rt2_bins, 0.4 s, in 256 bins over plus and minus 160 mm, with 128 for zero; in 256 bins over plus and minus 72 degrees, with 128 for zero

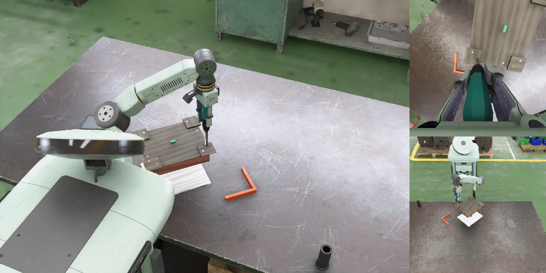R 700 -59 327, 0 -1 -100, 60 80 0, 27. Base. Camera -470 -560 1448, 67 29 -69, 39 -92 -1

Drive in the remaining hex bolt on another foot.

0 128 128 125 128 128 128 254 128 128 128
